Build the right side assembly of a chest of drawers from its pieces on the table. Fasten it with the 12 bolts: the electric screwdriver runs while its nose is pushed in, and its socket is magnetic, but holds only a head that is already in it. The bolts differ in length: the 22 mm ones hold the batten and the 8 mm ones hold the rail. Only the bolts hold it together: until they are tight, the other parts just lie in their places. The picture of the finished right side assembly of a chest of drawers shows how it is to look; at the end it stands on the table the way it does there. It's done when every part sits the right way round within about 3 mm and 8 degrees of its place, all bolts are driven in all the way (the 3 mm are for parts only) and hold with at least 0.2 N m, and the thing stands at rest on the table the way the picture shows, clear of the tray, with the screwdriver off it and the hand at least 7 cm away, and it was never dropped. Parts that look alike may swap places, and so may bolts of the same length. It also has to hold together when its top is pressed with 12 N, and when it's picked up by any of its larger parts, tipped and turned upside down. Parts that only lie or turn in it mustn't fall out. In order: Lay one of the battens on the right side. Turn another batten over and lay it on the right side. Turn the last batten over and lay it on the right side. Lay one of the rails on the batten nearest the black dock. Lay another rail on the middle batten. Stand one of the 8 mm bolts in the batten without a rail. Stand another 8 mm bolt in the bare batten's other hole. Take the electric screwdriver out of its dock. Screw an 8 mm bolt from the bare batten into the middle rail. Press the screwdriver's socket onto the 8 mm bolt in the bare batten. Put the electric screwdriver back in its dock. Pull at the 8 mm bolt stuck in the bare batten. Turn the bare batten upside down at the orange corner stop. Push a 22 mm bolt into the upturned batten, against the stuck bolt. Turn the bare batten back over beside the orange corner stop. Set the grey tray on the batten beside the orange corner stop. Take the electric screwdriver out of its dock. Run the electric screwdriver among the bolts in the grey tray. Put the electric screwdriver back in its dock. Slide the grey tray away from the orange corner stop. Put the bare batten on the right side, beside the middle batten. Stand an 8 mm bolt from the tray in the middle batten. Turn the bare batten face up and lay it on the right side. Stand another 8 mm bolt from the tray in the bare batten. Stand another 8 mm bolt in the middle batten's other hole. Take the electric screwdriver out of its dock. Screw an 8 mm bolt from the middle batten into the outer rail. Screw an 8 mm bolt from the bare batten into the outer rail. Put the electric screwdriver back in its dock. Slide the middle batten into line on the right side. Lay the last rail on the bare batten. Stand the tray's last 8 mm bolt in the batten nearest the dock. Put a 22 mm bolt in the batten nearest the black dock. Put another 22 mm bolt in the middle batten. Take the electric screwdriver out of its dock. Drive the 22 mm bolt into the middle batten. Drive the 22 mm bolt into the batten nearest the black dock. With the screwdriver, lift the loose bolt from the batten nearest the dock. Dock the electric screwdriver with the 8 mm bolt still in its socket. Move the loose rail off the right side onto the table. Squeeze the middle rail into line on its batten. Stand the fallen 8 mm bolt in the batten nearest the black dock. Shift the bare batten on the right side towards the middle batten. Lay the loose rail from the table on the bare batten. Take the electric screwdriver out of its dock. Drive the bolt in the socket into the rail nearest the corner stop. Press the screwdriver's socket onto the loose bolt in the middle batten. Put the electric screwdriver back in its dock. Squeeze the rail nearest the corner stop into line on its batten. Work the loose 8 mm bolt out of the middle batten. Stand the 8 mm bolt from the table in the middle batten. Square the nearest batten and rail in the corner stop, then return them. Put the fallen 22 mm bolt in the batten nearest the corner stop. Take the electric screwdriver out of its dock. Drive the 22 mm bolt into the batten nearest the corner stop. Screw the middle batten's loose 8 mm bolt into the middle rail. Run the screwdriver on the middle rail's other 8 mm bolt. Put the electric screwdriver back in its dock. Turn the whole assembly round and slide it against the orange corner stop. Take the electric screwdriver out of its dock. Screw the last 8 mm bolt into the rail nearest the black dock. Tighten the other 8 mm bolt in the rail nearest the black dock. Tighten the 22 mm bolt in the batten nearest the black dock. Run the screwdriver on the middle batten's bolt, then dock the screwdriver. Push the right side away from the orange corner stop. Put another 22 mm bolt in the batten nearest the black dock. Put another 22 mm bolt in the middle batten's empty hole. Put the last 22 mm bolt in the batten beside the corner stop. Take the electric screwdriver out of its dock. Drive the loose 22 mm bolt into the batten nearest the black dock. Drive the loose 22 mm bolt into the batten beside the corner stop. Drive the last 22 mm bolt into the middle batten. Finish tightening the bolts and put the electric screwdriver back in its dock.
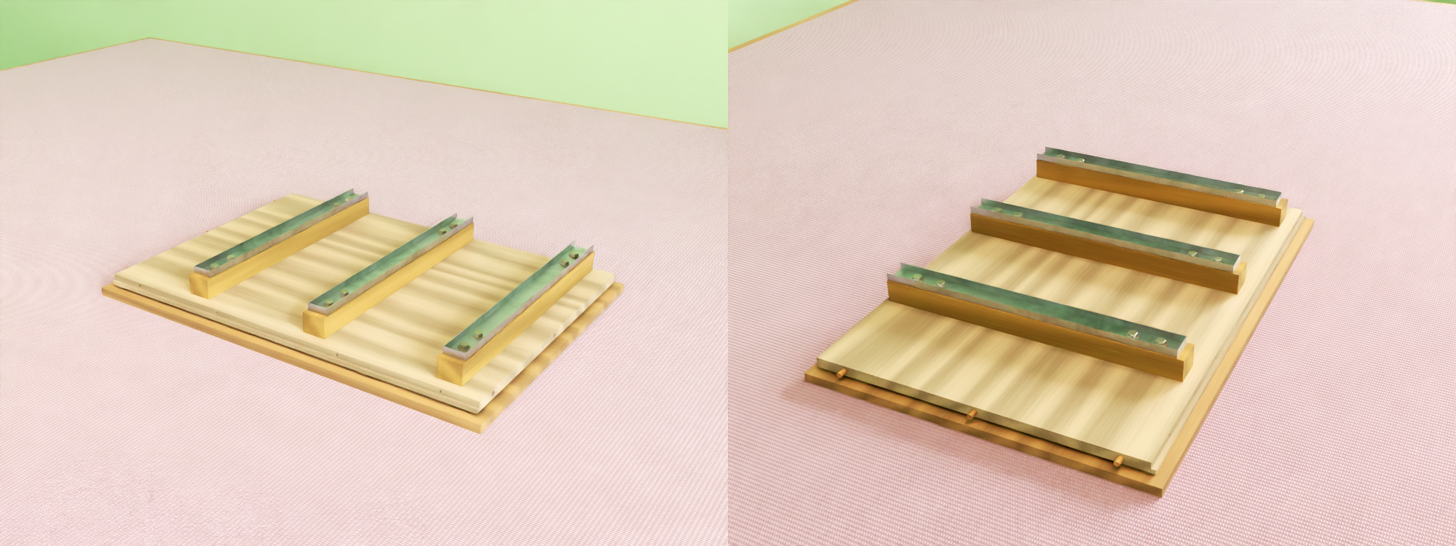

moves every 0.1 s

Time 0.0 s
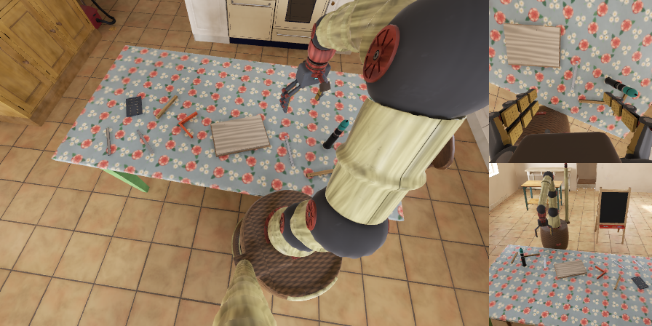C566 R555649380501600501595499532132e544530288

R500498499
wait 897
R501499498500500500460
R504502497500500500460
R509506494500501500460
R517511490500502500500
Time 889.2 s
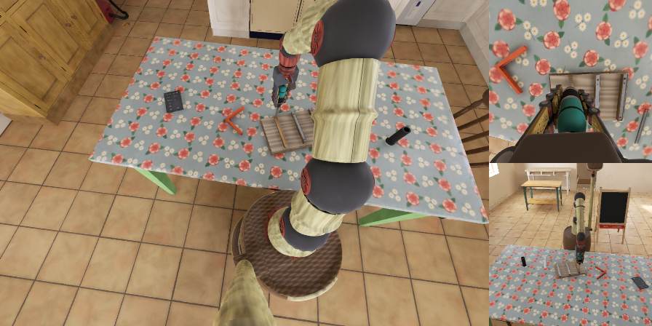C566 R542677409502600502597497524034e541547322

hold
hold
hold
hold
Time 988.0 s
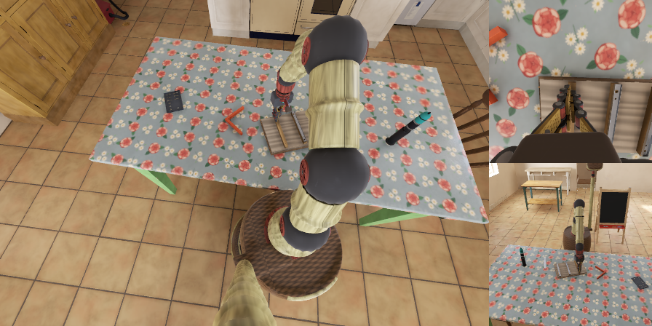C566 R542706408500600504595499530000e542560333

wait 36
R500498499500500500516
hold
hold
hold
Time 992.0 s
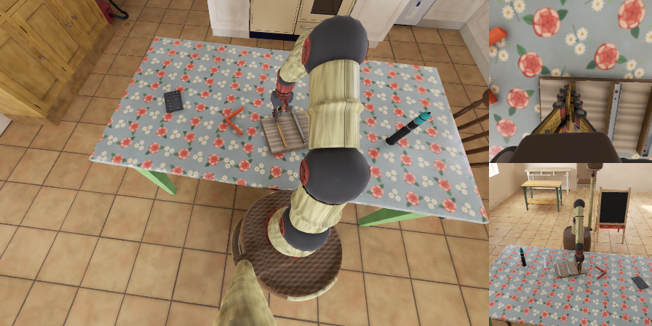C566 R542706408500600504595499530000e542560333

hold
hold
hold
hold
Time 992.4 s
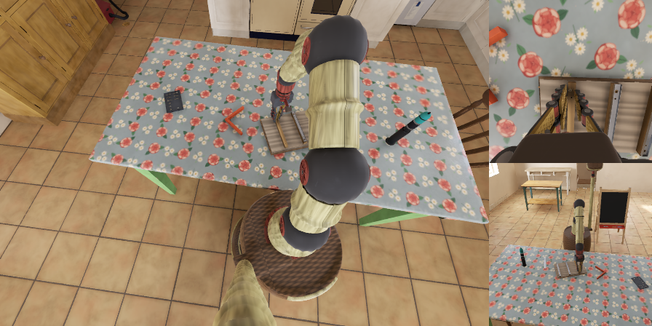C566 R542706408500600504595499530016e542560333

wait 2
R500497499
R500496499
R500495499
R500495499
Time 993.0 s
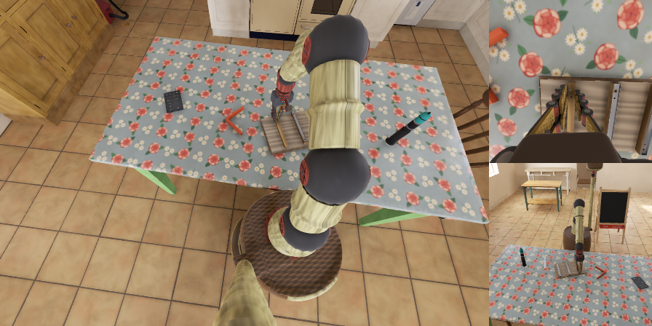C566 R542705408500600504595499530016e542560332

R500495499
R499495499
hold
R499497499
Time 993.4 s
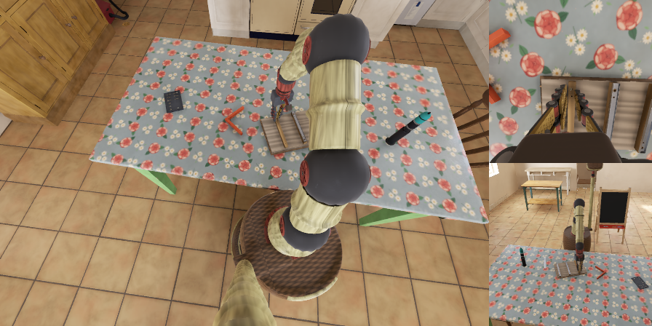C566 R542704408500600504595499530016e542559332

R500497499
hold
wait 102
R500498499500500500505
R500498499500500501500
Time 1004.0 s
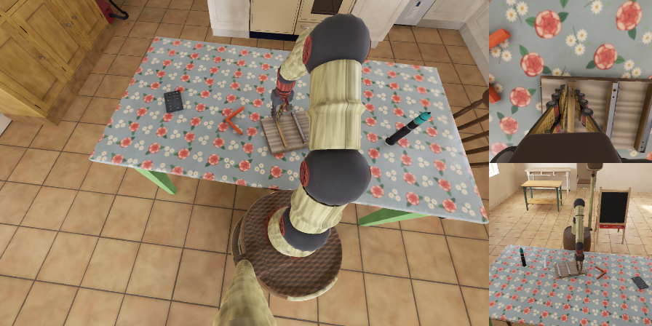C566 R542704408499600504595499530016e542559332

R501499499
R501499499499501503500
R501499500498502505500
R503500500497502506500
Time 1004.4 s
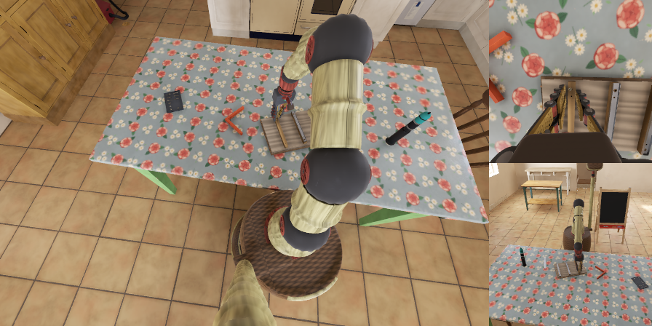C566 R543704408494600502596505529021e544560333

R504501499496502507500
R504500500497502508500
R502500501497502508500
R502500499497502508500
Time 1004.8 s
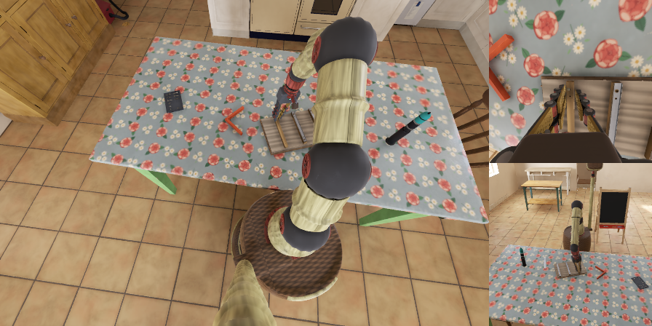C566 R544705408483599497595517525021e548562336

R502500500498502507500
R502500500498502505500
R500500500499501504500
R499500500
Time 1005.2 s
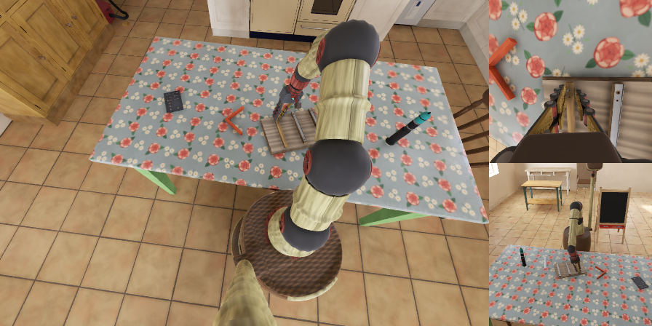C566 R545706409476597495594524523021e551565337

R499501498500500501500
R499501498
R499500499
hold
R499499499
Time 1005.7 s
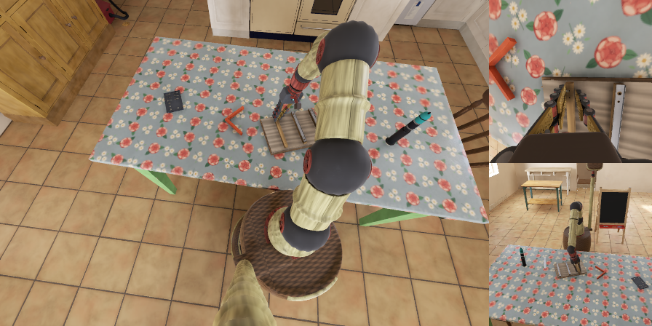C566 R545707409476597495594525523021e552565338

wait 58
R499499499
hold
hold
R499499499
R499499498
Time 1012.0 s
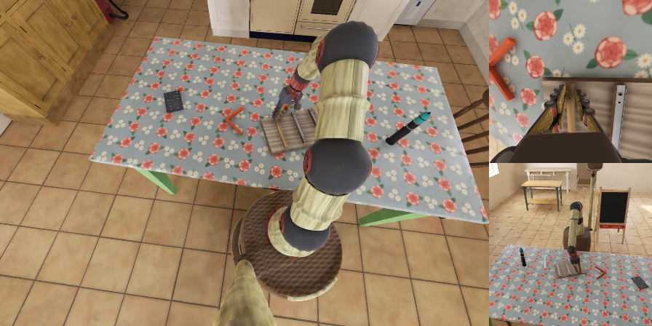C566 R544707409476597495594525523021e552566338

R499500498
hold
hold
R499498499
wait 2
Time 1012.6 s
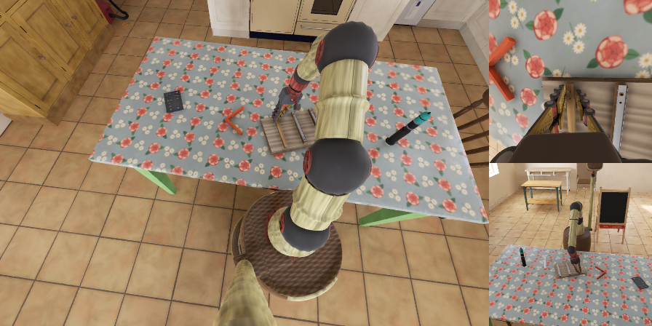C566 R544708409476597495594525523021e551566338

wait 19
R500498498500500500492
hold
hold
R499498499
hold
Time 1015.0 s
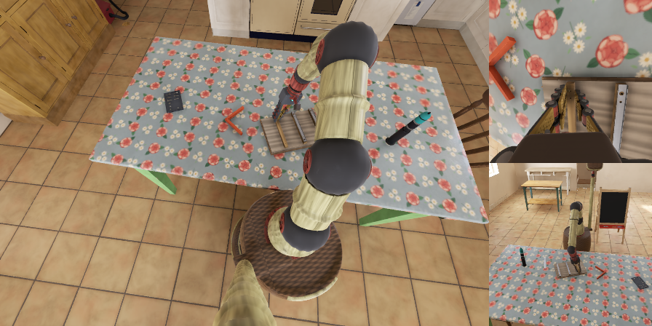C566 R544707408476597495594525523017e551566338

hold
R500498499500500500493
R500498499500500500504
hold
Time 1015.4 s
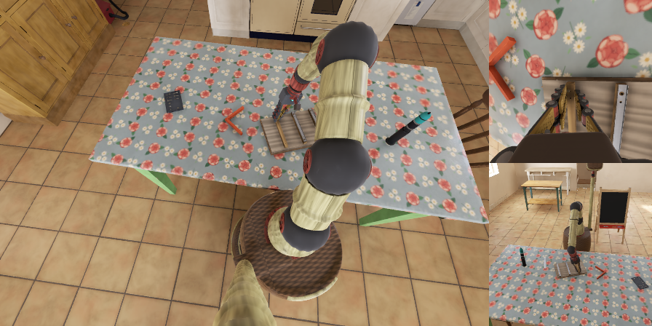C566 R544707408475597495594525523017e552566338

hold
hold
hold
hold
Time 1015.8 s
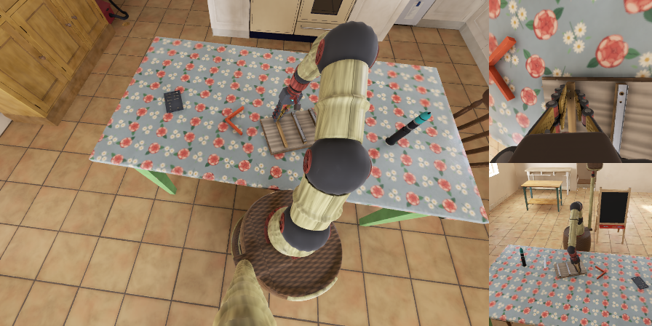C566 R544707408475597495594525523017e552566338

hold
hold
hold
hold
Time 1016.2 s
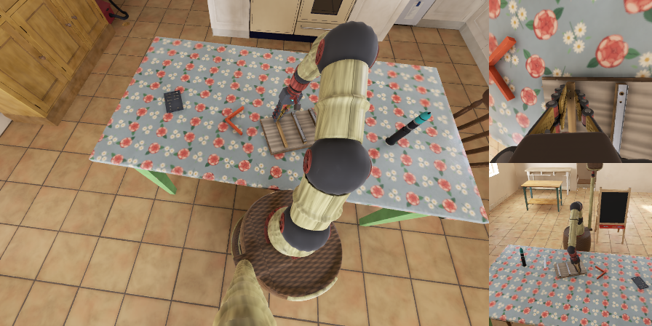C566 R544707408475597495594525523017e552566338

hold
hold
hold
hold
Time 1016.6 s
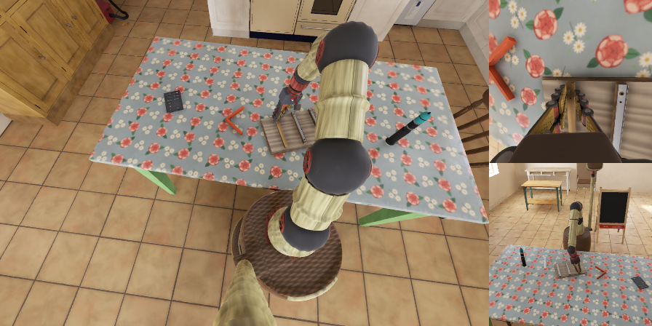C566 R544707408475597495594525523017e552566338

hold
hold
hold
hold
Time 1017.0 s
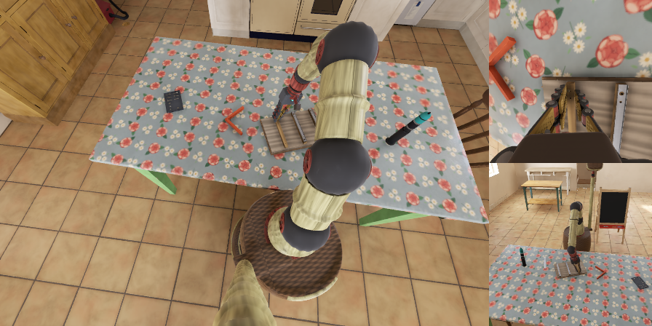C566 R544707408475597495594525523017e552566338

hold
hold
hold
hold
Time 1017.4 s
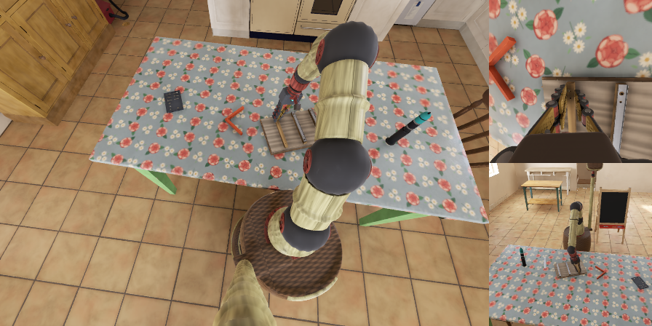C566 R544707408475597495594525523017e552566338

hold
hold
hold
hold
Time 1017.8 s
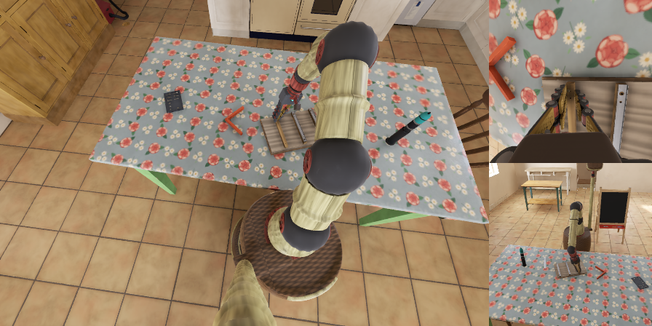C566 R544707408475597495594525523017e552566338

hold
hold
hold
hold
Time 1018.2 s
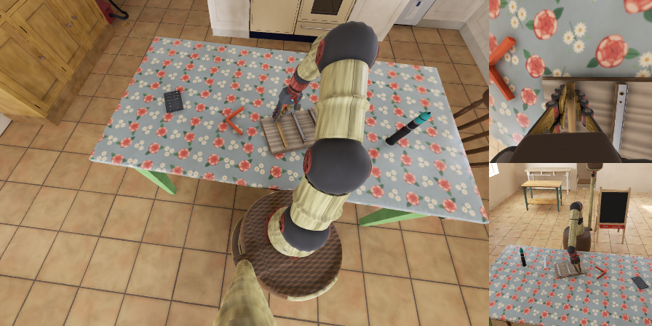C566 R544707408475597495594525523017e552566338

hold
hold
hold
hold
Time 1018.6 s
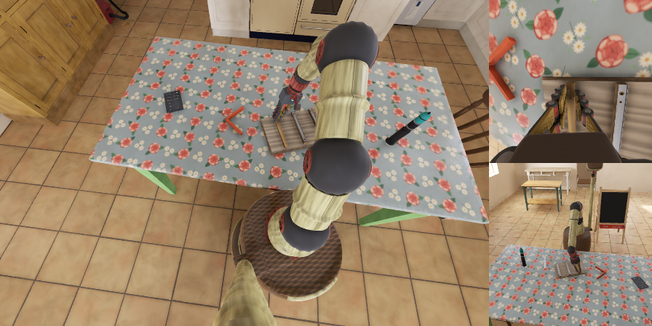C566 R544707408475597495594525523017e552566338

hold
hold
hold
hold
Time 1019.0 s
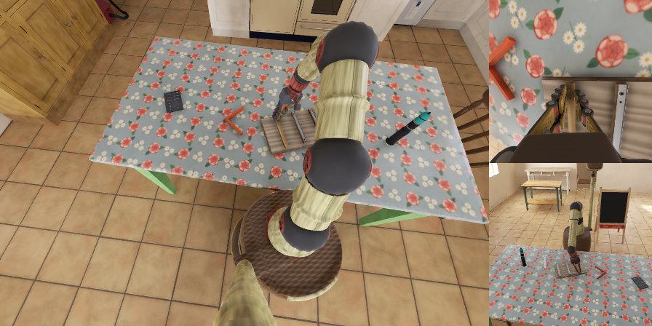C566 R544707408475597495594525523017e552566338

hold
hold
hold
hold
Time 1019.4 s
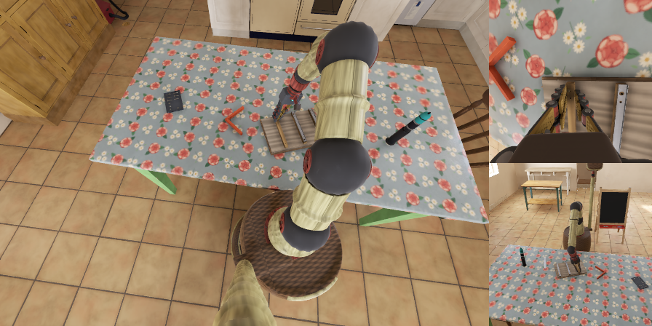C566 R544707408475597495594525523017e552566338

hold
hold
hold
hold
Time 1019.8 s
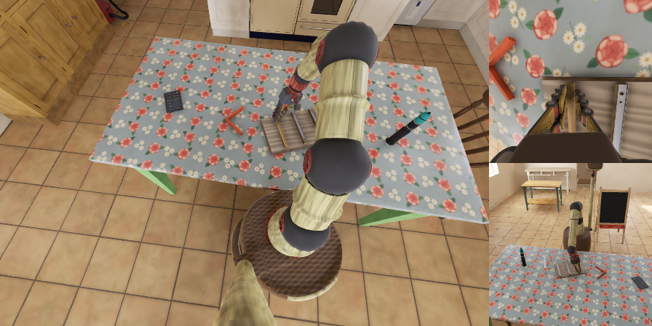C566 R544707408475597495594525523017e552566338

hold
hold
hold
hold
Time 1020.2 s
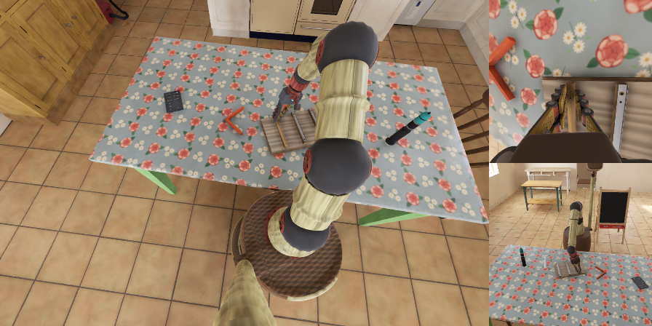C566 R544707408475597495594525523017e552566338

hold
hold
hold
hold
